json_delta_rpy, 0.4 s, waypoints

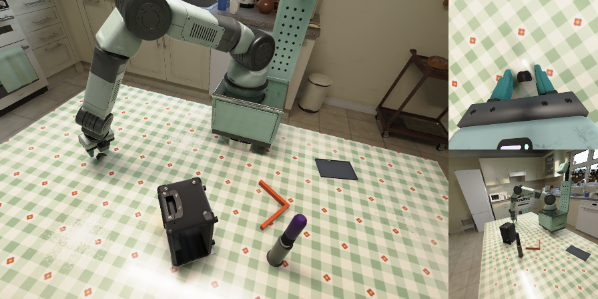R 320 -485 38, -20 -42 -88, -90 43 0, 46. Camera 764 76 651, -70 -14 -70, -28 95 9

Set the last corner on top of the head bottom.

{"arm": {"position": {"x": 1.9, "y": 0.0, "z": -22.3}}}
